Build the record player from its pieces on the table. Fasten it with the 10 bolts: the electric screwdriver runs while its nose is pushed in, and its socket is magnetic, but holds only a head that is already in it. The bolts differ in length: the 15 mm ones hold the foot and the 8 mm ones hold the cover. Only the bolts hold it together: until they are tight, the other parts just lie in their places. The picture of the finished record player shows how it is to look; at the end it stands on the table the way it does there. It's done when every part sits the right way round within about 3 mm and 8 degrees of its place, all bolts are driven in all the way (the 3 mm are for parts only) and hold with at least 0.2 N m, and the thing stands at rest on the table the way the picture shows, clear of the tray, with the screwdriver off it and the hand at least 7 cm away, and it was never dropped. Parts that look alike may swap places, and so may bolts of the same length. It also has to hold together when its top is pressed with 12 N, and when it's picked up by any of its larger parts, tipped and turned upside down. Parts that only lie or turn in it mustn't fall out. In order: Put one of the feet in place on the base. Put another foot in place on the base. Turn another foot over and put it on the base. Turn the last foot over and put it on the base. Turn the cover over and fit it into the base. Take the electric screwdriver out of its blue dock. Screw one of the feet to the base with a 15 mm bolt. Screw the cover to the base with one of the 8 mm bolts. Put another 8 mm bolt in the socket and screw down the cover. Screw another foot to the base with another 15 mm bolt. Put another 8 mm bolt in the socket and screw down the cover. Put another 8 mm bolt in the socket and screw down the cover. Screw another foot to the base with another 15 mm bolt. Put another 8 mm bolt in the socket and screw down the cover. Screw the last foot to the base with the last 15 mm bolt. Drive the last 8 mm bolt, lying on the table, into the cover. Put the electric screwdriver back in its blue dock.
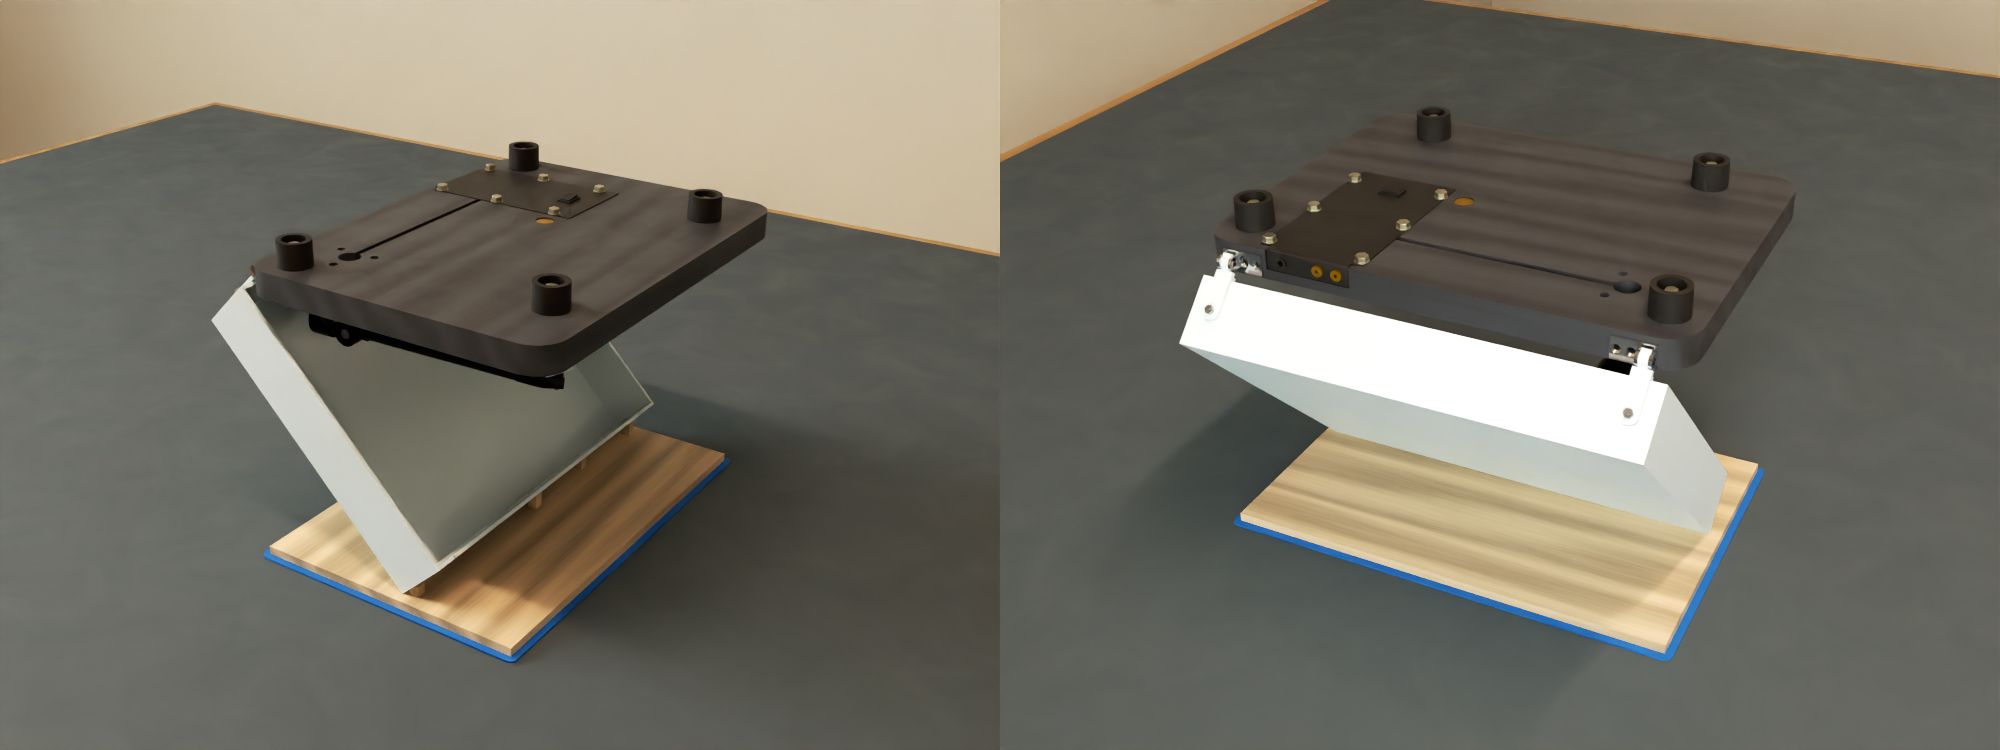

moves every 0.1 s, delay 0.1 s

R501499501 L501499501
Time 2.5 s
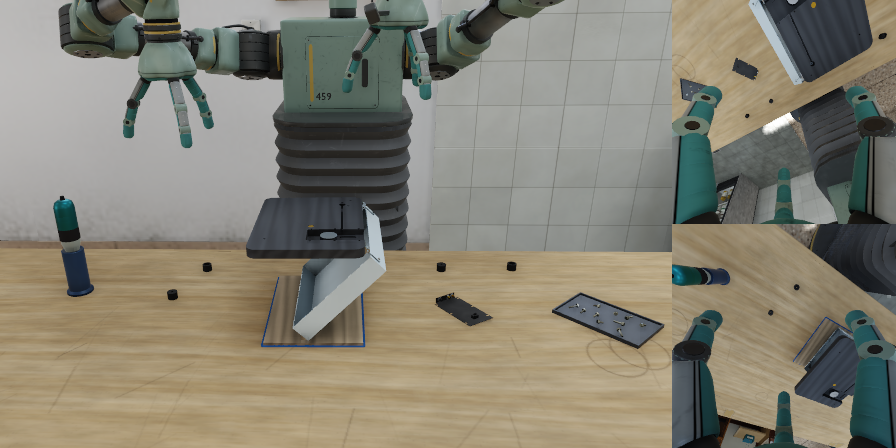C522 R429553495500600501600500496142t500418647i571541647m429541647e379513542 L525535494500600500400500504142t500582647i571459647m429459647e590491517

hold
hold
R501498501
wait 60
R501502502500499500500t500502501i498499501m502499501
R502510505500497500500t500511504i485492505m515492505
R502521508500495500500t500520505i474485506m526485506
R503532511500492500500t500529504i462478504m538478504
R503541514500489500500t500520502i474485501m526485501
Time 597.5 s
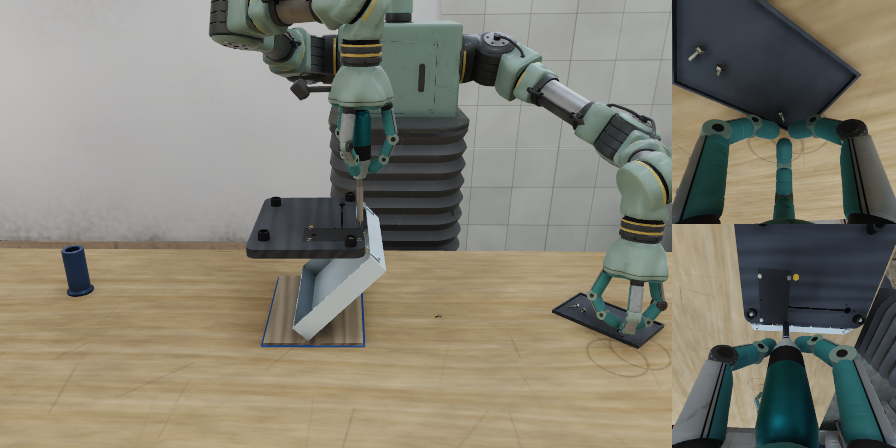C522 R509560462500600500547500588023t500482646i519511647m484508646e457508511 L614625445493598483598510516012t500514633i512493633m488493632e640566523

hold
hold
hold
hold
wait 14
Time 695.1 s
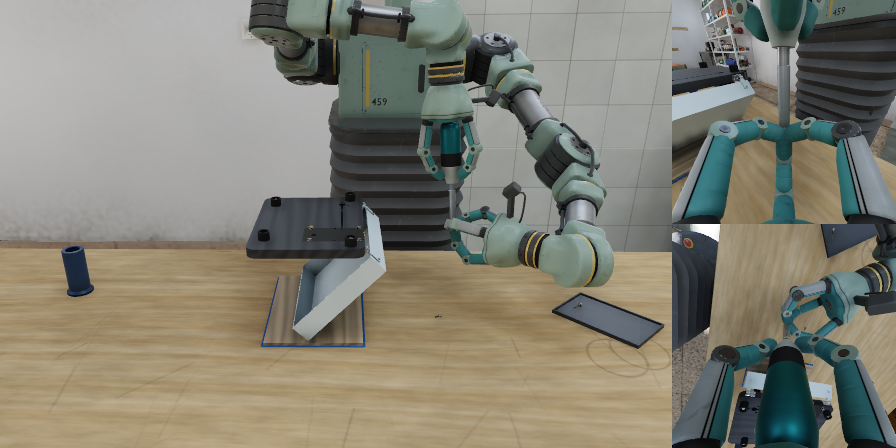C522 R549572490509599491472494404023t500483646i519512646m484509646e475506509 L551597488431506573562453563000t500508631i507496631m494496631e608574511

R499498502501517497500t501526484
R499497501501517497500t501526484
R499497501501517498500t501526484
R499497501502517498500t501526484
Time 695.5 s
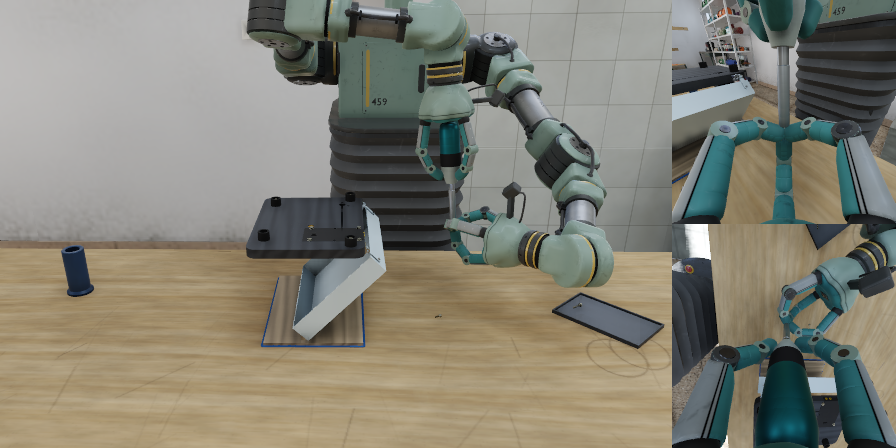C522 R549572490510599491453497412023t500483646i519511646m484509646e474507508 L551597488431506573562453563000t500508631i507496632m494496631e608574511

R500498501502517498500t501526484
R500498501502517497500t501526484
R499498501501517497500t501526484
R498498501501517497500t501526484
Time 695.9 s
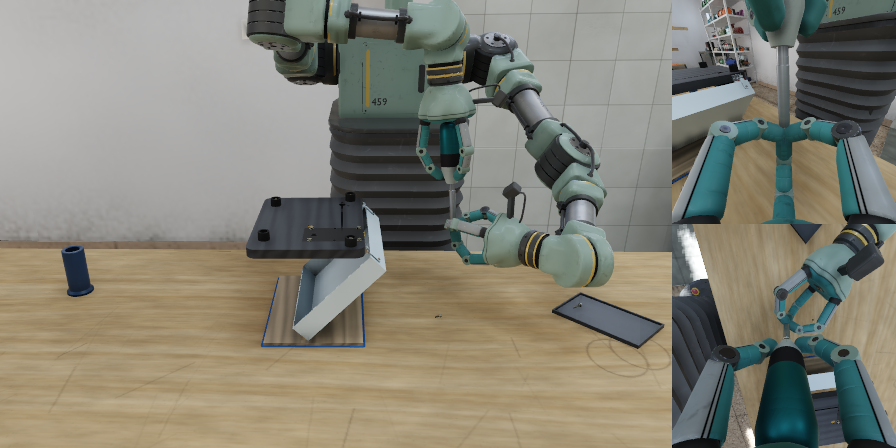C522 R549572490511599491436500423023t500483646i519511646m484509646e474508508 L551598488431506573562453563000t500508631i507496631m494496631e608574511

R498497502501517497500t501526484
R499497502501517497500t501526484
R499498502501517498500t501526484
R499498501501517498500t501526484
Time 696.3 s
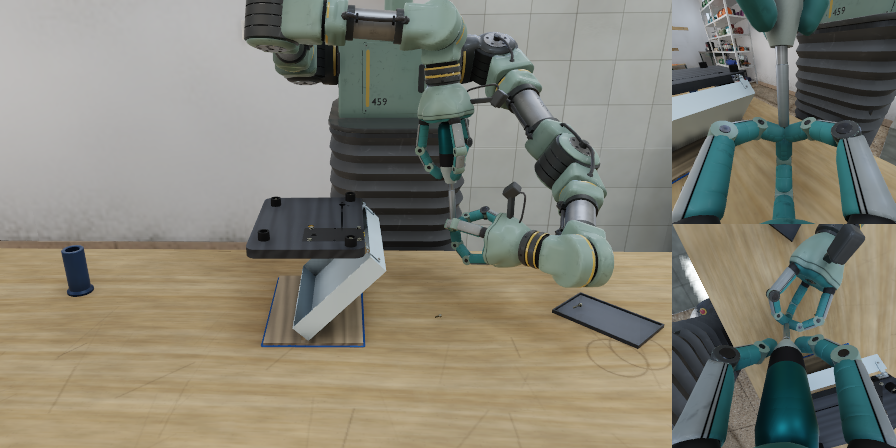C522 R549571491512599490420504440023t500483646i519511646m484509646e473509508 L551597488431506573562453563000t500508631i507496631m494496631e608574511

R499498501501517498500t501526484
R499498501501517497500t501526484
R499498502501517497500t501526484
R498498502502517497500t501526484m530483477
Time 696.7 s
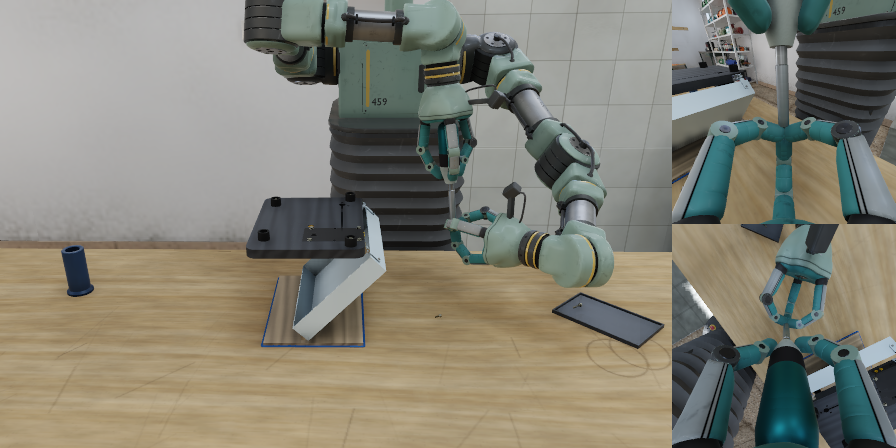C522 R549572491513599489411507455023t500483646i519511646m484509646e472510508 L551598488431506573562453563000t500508631i507496631m494496631e608574511

R499498502502517498500t501526484
R499498502501517498500t501526484 Lm503502498
R499498502501517498500t501526484i468480476
R499498502501517498500t501526484
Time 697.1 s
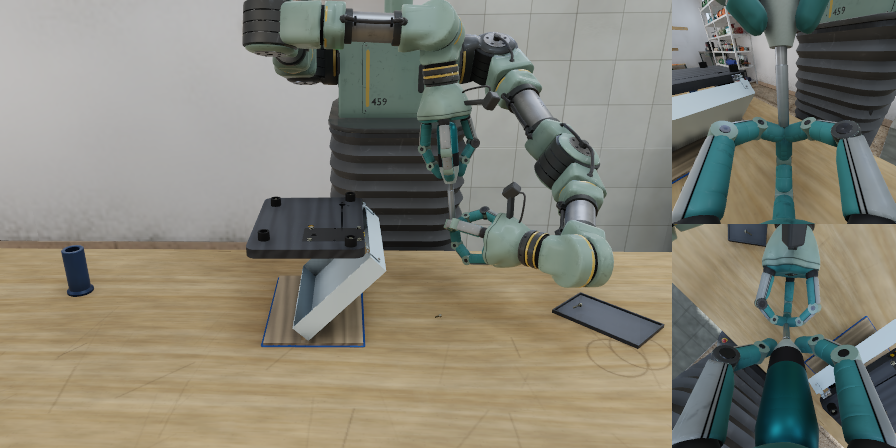C522 R549572491513598488404510475023t500483646i519511646m484509646e472511508 L551598488431506573562453563000t500508631i507496631m494497631e608574511

R499498501502517497500t501526484
R499499501502517497500t501526484e499510498
R499499501501517498500t501526484
R499498501501517498500t501526484
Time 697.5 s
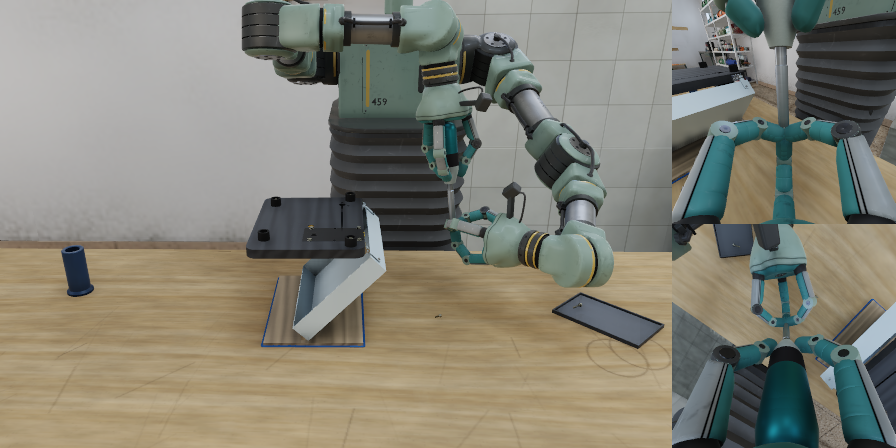C522 R549572491514598488401513495023t500483646i519511646m484509646e471514507 L551598488431506573562453563000t500508631i507496631m494497631e608575511

R499498502501517498500t501526484
R499498502501517498500t501526484
R499499502501517498500t501526484
R500499501502517498500t501526484
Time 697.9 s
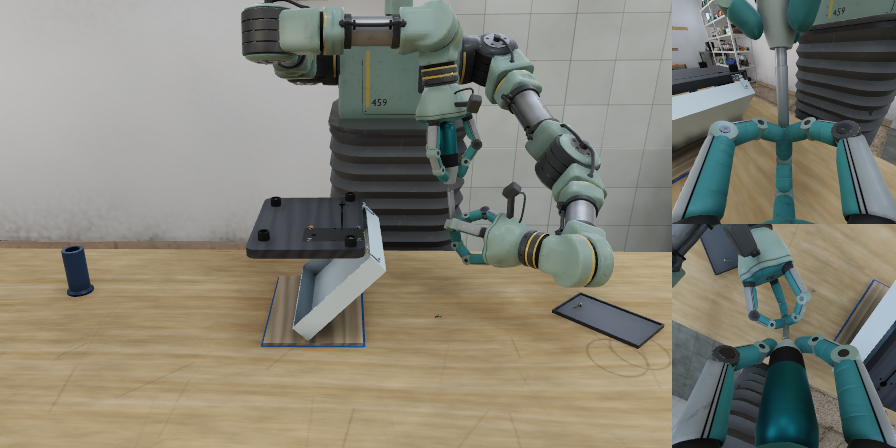C522 R549572491514598486402516516023t500483646i519511646m484509646e471514507 L551598488431506573562453563000t500508631i507496631m494497631e608575511

R500499501502517497500t501526484
R500499501502517497500t501526484
R499498502501517498500t501526484
R499498502501517498500t501526484
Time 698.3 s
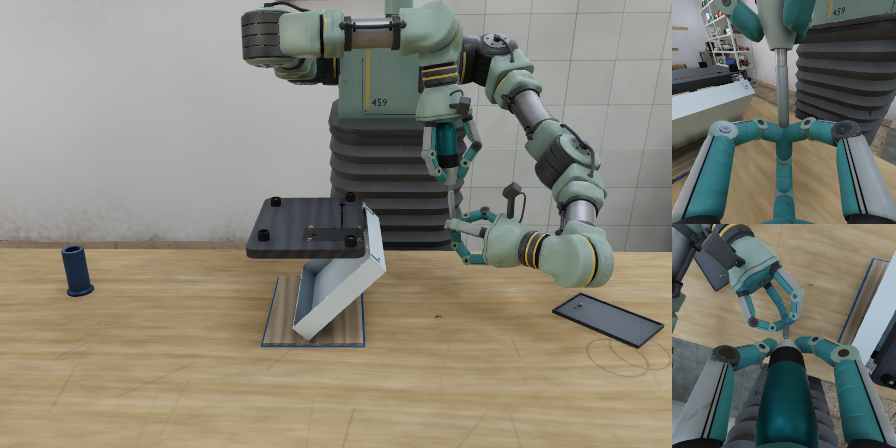C522 R549572491514598485409518538023t500483646i519511646m484509646e471516507 L551598488431506573562453563000t500508631i507496631m494497631e608575511

R499498502501517498500t501526484
R499499501501517498500t501526484
R499498501501514498500t501526484
R499496501t501526484
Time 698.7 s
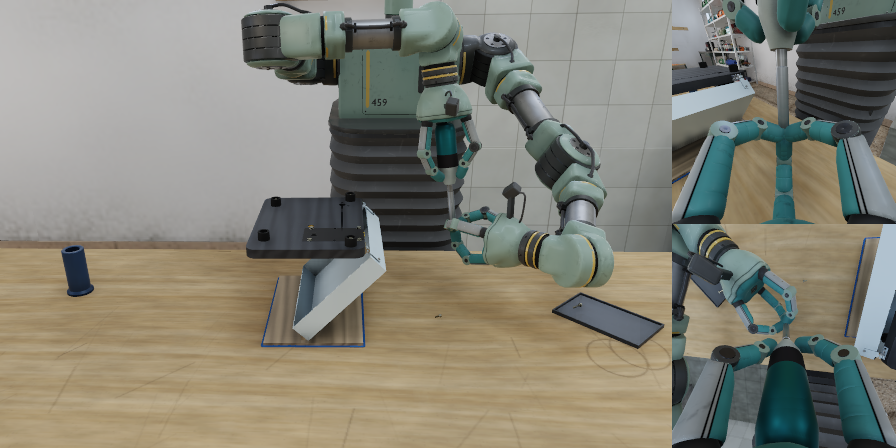C522 R549572491513598484419520554023t500483646i519512646m484509646e471517506 L551598488431506573562453563000t500508631i507496631m494497631e608575511

R499493501t501526484
R499489501t501526484
R500486501t501526484
R500485502t501526484
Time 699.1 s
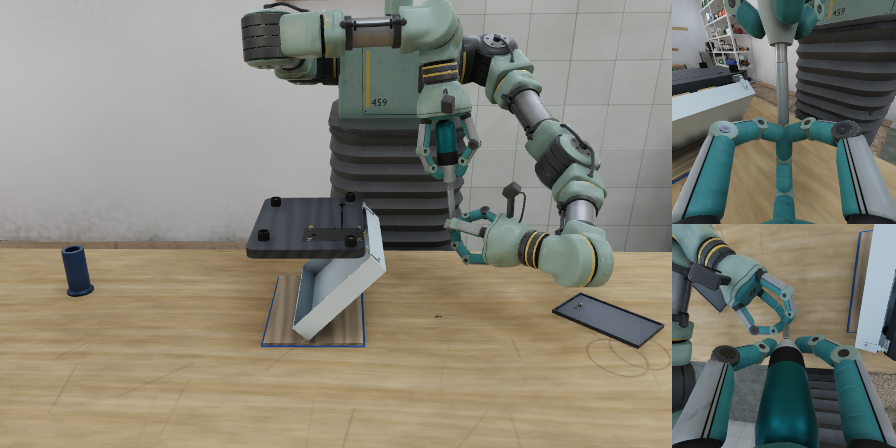C522 R549569491513598484419520555023t500483646i519512646m484509646e471515507 L551597488431506573562453563000t500508631i507496631m494497631e608575511

R500489502t501526484 Lt500497499i496502498
R499493502t501526484 Lt500497498i495503497m504502497
R499500501t501526484 Lt500496498i495503496m505503497
Rt501526484 Lt500495497i494504495m506503496
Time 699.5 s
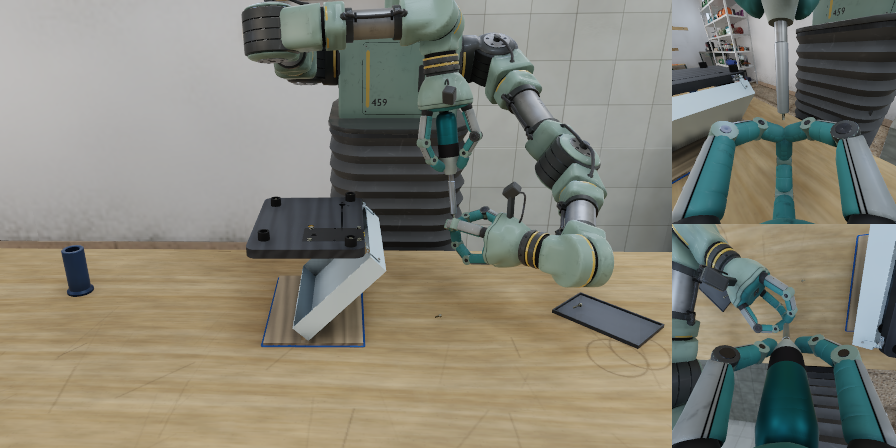C522 R549567491513598484419520555023t500483646i519512646m484509646e472514507 L551597488431506573562453563000t500508632i506496632m494497631e608575511

Rt501526484
Rt501526484 Li494503496
Rt501526484
Rt501526484
Rt501526484
Rt501526484
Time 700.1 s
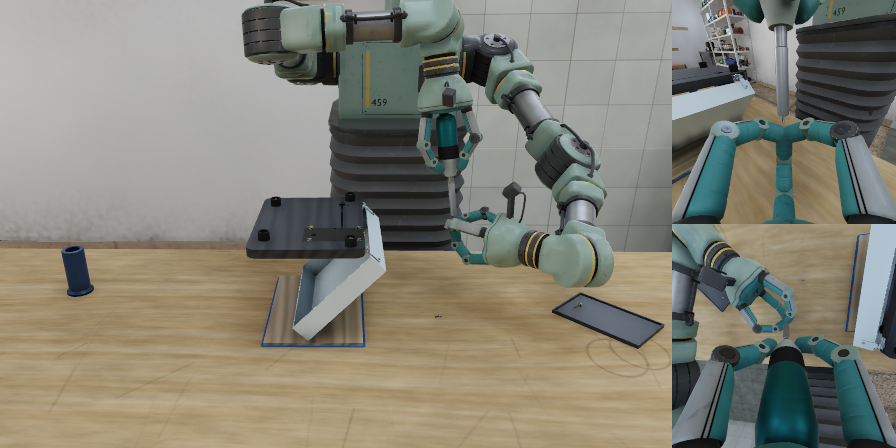C522 R549568491513598484419520555023t500483646i519512646m484509646e472514507 L551598488431506573562453563000t500507631i506497631m494497631e608575511

Rt501526484
Rt501526484
Rt501526484
Rt501526484
Rt501526484
Rt501526484
Rt501526484
Rt501526484
Rt501526484
Rt501526484
R499497501t501526484
R496492500500501500500t501526484 L500501508499500500500
R493485496500502500500t501526484 L502504512496500501500
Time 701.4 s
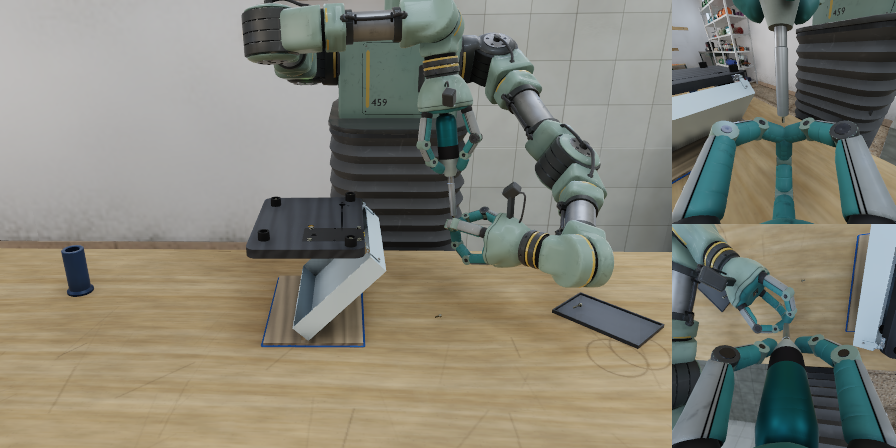C522 R549568491513598484419520555023t500483646i519512646m484509646e472514507 L551598488431506573562453563000t500507631i506497631m494497631e608575512

R483482488501508500500t501526484 L506504512490501502500
R473483480503513501500t501526484 L510501507484501503500t500497498i496502497m504502497
R468487477504516501500t501526484 L513498501480502504500t500496498i495503496m505503497
R468490477504515501500t501526484 L515497497478503504500i494503496m506503497
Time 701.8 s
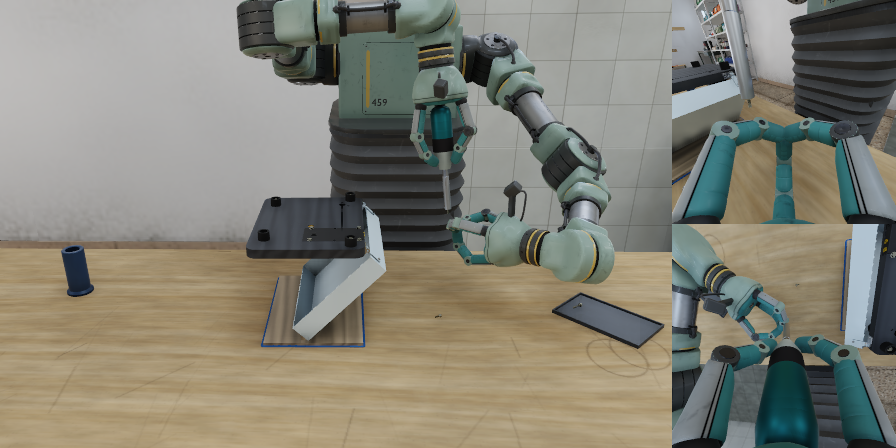C522 R542563485511598485427518566023t500483646i519512646m484509646e467511508 L554600490432515572564465568000t500507631i506497631m494497631e615576514

R471492479503514501500t501526484 L516496495478504504500
R472492480502513501500t501526484 L517496494478505503500t500497498i495502497m504502497
R472492481502513501500t501526484 L517497495478505503500t500496497i494503496m506503496
R472492481502513501500t501526484 L517496495478506503500
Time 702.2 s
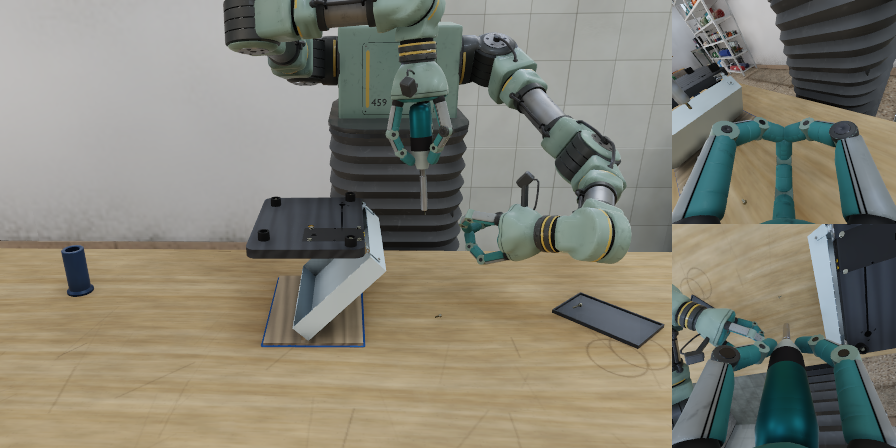C522 R533561478508599487437515576023t500483646i519512646m484509646e462509510 L559599488434529570568484571000t500507632i506497632m494497631e620571514

R472492480503513501500t501526484 L517497495478507504500t500497498i496502497m504502497
R473492480503513501500t501526484 L517498494479508503500t500500499i499500500m501500500
R473492480502513501500t501526484 L518499494479508503500t500502501i502499501m498499501
R473492481502513501500t501526484 L518500494479509502500t500503501i503498501m497498501
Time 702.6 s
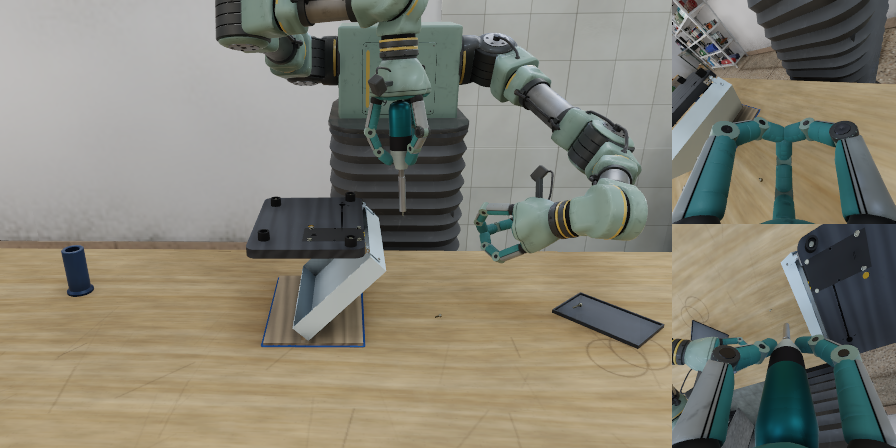C522 R524559471505599490449511585023t500483646i519512646m484509646e459508511 L566600485438544565574505567000t500508632i506497632m494496631e625566514

R472492480502513501500t501526484 L518501495479509502500
R472491480503513501500t501526484 L517501495480510502500
R473492481503513501500t501526484 L517502494480511502500
R474492482502513501500t501526484 L516502494480511502500t500501500
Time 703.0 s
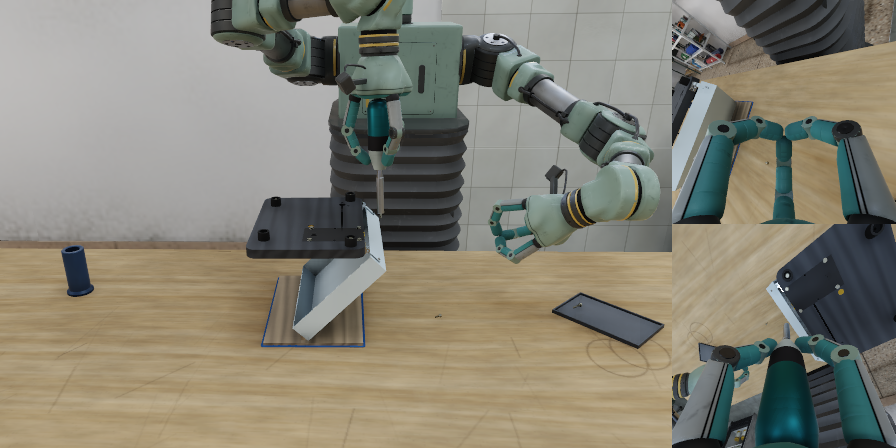C522 R515557463502600492463508593023t500483646i519512646m484509646e458506512 L572601482444558559581523555005t500510633i509495633m491495632e630562514

R475493483502513501500t501526484 L515502495480512501500
R476494483502512501500t501526484 L514503496481512501500
R479495486502511500500t501526484 L514503496481513500500
R482498488502510501500t501526484 L514503496482513500500i501499500m499500500
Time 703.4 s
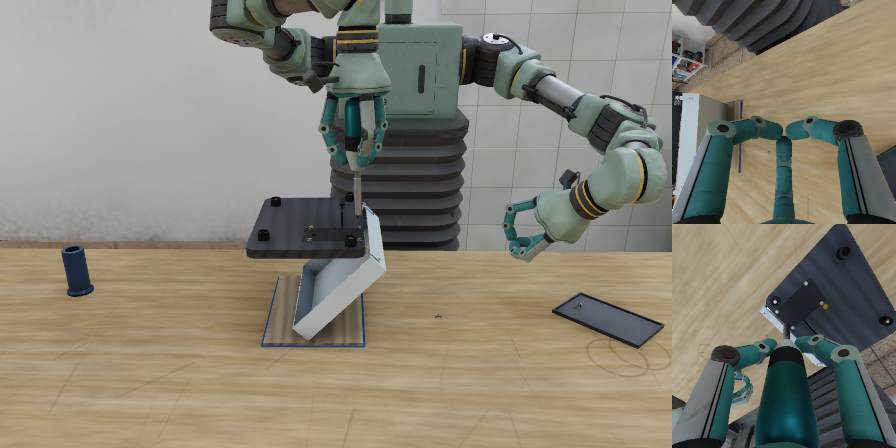C522 R505555456501600496479504598023t500483646i519512646m484509646e458506512 L578603479451571551587536533006t500511633i509495633m491495632e634559515

R485499491502509501500t501526484 L514503495482514499500
R487501492501508501500t501526484m529483478 L514504496482514499500
R489502494t501526484 L514505495483515499500
R491503495500503500500t501526484 L515505496483515498500t500501500m499499500
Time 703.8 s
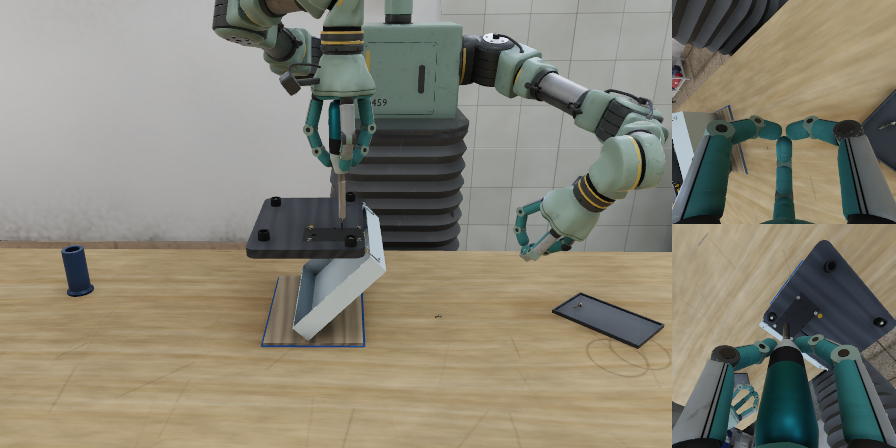C522 R501556453500600498488502599023t500483646i519512646m484509646e460506511 L583605477459581542591540513007t500511633i510494633m490495632e638557517

R493504497t501526484 L514506495483516498500
R495505498500501500500t501526484 L515506495484516497500
R497507499500501500500t501526484 L514507495484517497500
R498507500t501526484 L514506496485517496500t500501500i501500500
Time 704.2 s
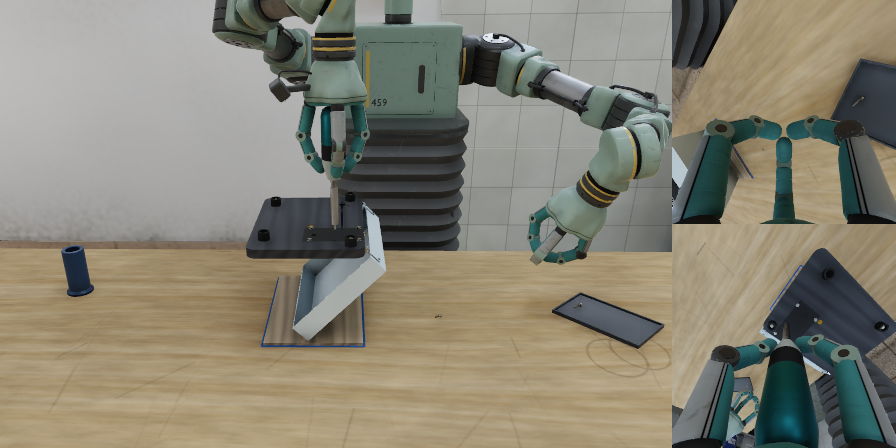C522 R499558451500600498490502599023t500483646i519512646m484509646e459508511 L589607475468589533592537488008t500512633i510494633m489494632e641555519

R498505501500501500500t501526484 L513507496485517496500e505501504
Rt501526484 L512506496486517495500
Rt501526484 L511507497486517495500
Rt501526484 L511507497487517494500t500501500i501499500m499499500
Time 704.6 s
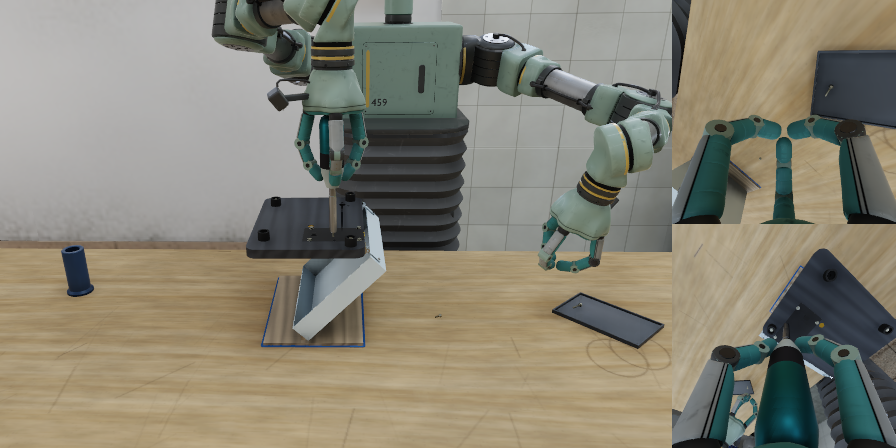C522 R499560451499600498491502600023t500483646i519512646m484509646e459509511 L594611473479595522589528463009t500513633i511494633m489494632e644554521

Rt501526484 L510508497487518494500
Rt501526484 L509508498488518493500
Rt501526484 L509509498489517493500
Rt501526484 L509510498490515493500
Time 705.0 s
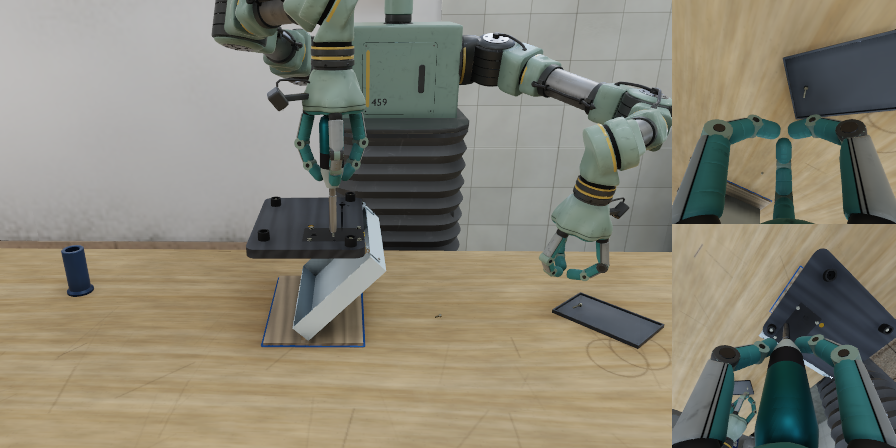C522 R499560451500600498491502600023t500483646i519512646m484509646e459509511 L598614471489599510580515442011t500514633i512493633m488493632e646554522

Rt501526484 L510515497492512495500
Rt501526484 L511520497494510496500
Rt501526484 L509523498496507497500
Rt501526484i468479475 L505522499497506497500
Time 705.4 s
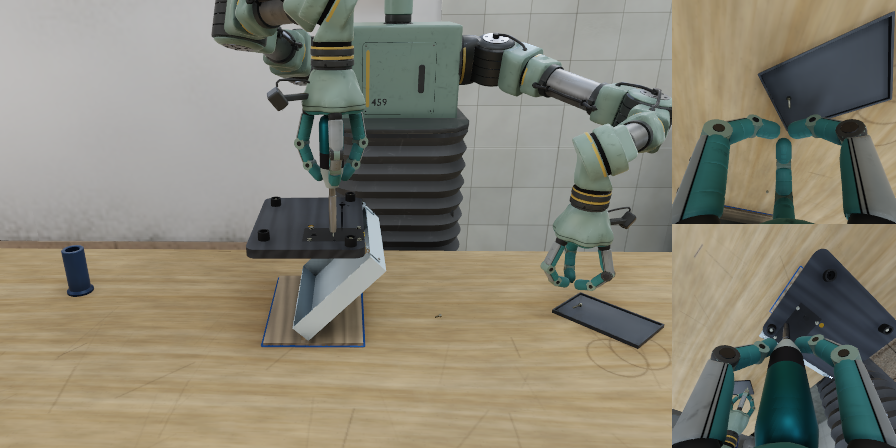C522 R499560451500600498491502600023t500483646i519512646m484509646e459509511 L602620469497600502571504430012t500514633i512493633m488493632e647556524

Rt501526484 L501515501
Rt501526484
Rt501526484
Rt501526484
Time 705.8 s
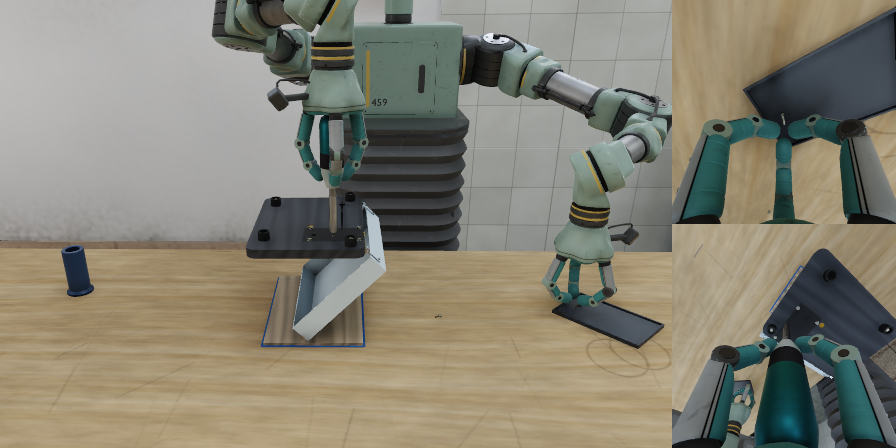C522 R499560451500600498491502600023t500483646i519512646m484509646e459509511 L603625469499600501568501427012t500514633i512493633m488493632e647558524

Rt501526484
Rt501526484
Rt501526484
Rt501526484
Rt501526484
Rt501526484
Rt501526484
Rt501526484
Rt501526484
Rt501526483
Rt501526483
Rt501526484
Rt501526484
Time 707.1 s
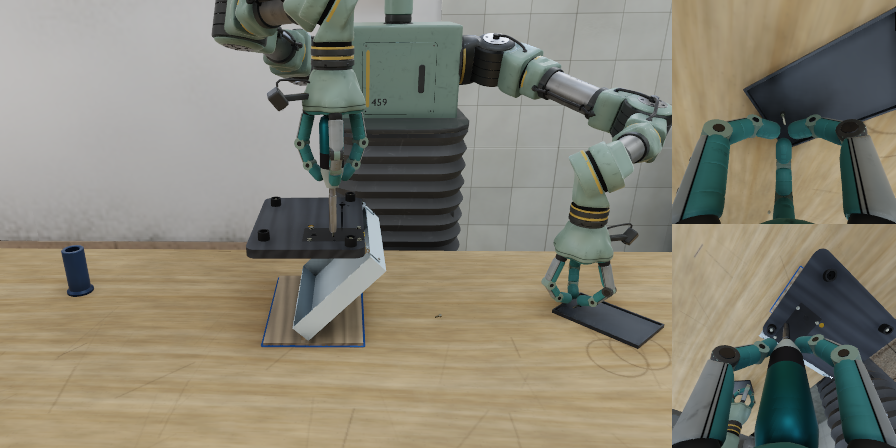C522 R499560451500600498491502600023t500483646i519512646m484509646e459509511 L603625469499600501568501427012t500514633i512493633m488493632e647558524

Rt501526484
Rt501526484
Rt501526484
Rt501526484
Rt501526484
Rt501526484
R500499502t501526484 L499500501
R500501502t501526484 L499504501
R500502502t501526484 L499506501
R500502502t501526484 L500507501499499500500
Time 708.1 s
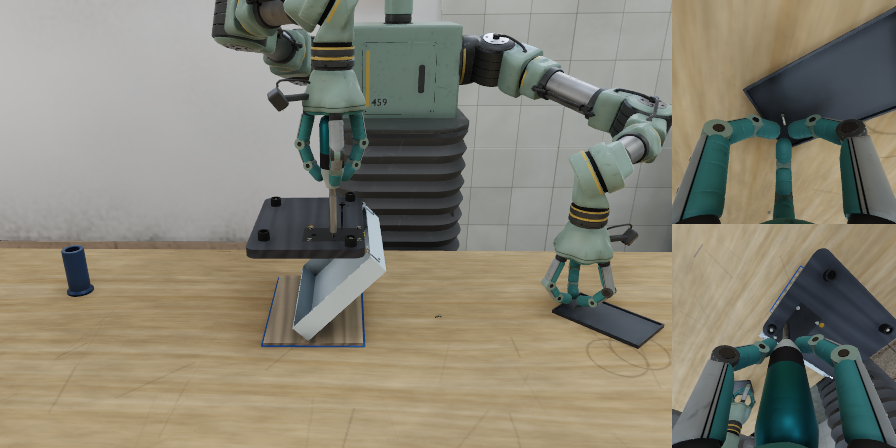C522 R499561451499600498491502600023t500483646i519512646m484509646e459509510 L602626469499600501568501427012t500514633i512493633m488493632e647559524

R499501502t501526484 L499506501
R499501502t501526484 L499505501
Rt501526484 L499503501
R499500502t501526484
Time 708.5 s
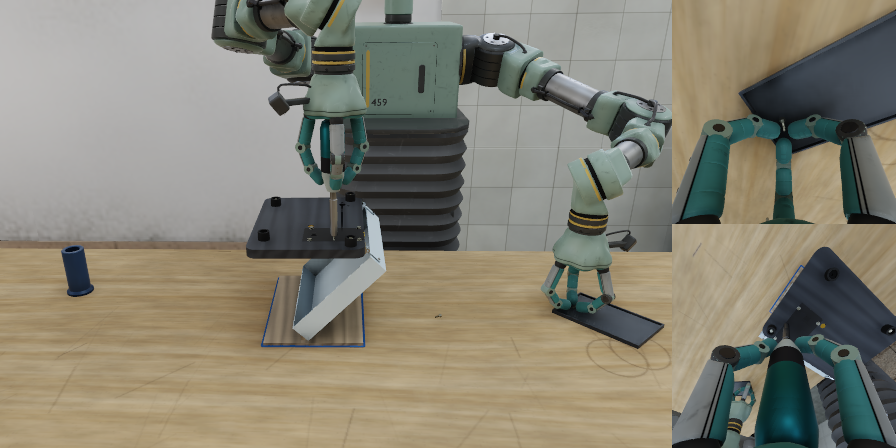C522 R499562451499600498491502600023t500483646i519512646m484509646e459510510 L602629469498600500569501428012t500514633i512493633m488493632e646560525

Rt501526484
Rt501526484
Rt501526484
Rt501526484 Li501499501
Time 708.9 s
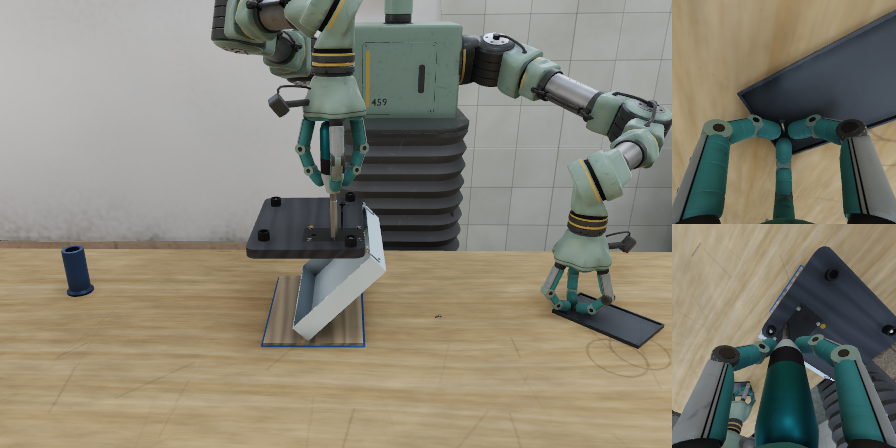C522 R499562451500600498491502600023t500483646i519512646m484509646e459510510 L602629469499600500569501428011t500513633i511494632m488493632e646560525

Rt501526484
Rt501526484
Rt501526484 Lt500499500m500501500
Rt501526484 L499501502t500498499i498501499m502501499
Rt501526484 Lt500496497i496502497m505503497
R500499501t501526484 Lt500494496i493504495m507504495
Rt501526484 Li494503497
R499500501t501526484 Lt500497499m504502498
Rt501526484
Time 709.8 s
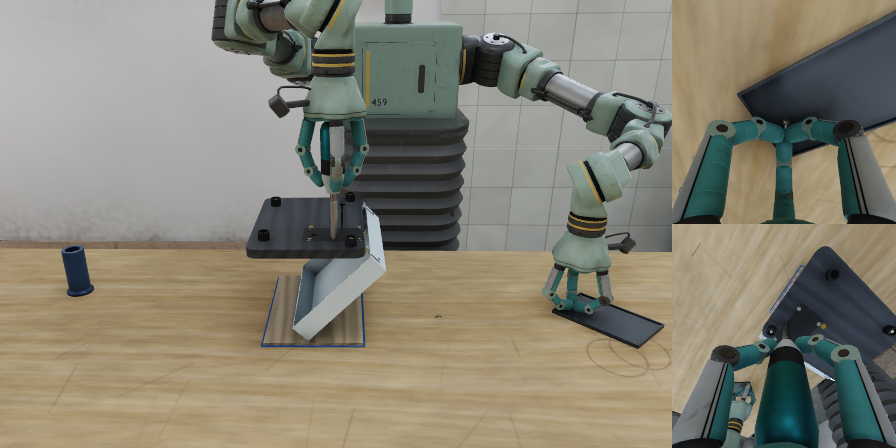C522 R499563451500600498491502600023t500483646i519512646m484509646e459510510 L602629469499600500569501428000t500509630i507496630m493496629e646560525

R499499501t501526484 Lt500500501i499501500m500500501
R501498502t501526484 Li498501500
Rt501526484 L500500501t500499500i498501499m501501500
R501498504t501526484
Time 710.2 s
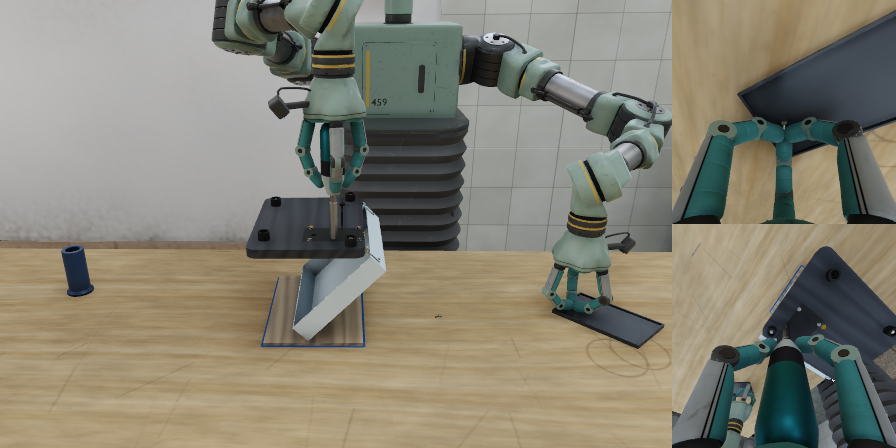C522 R499563450500600498491502600023t500483646i519512646m484509646e459510510 L602629469499600500569501428001t500509631i507496630m493496630e646560525

R499498504t501526484m529484479
R498498503t501526484
R497498502t501526484
R497499500t501526484 Li497502498
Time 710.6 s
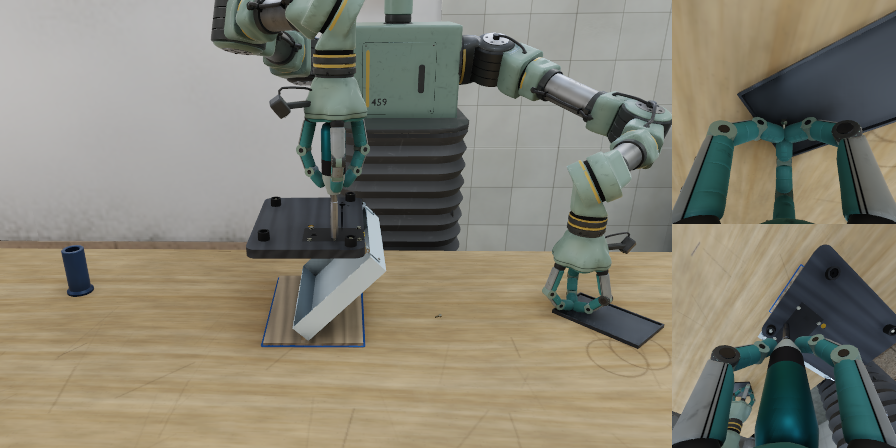C522 R499563451499600498491502600023t500483646i519512646m484509646e458510510 L602629469499600500569501428000t500509631i507496630m493496630e646560525

R498499500t501526484 Lt500499500
R500499500501500500500t501526484
Rt501526484
R500499502t501526484 L499499501
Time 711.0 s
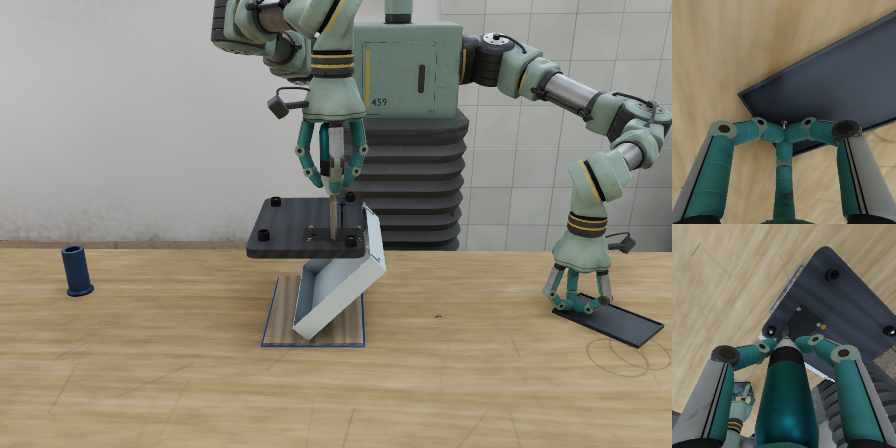C522 R499563451500600498491502600023t500483646i519512646m484509646e459510510 L602629469499600500569501428000t500509631i507496631m493496630e646560525

Rt501526484 L500496501
Rt501526484 L500494501
Rt501526484 L500491501i498501499m502501499
Rt501526484 L499490501t500498500
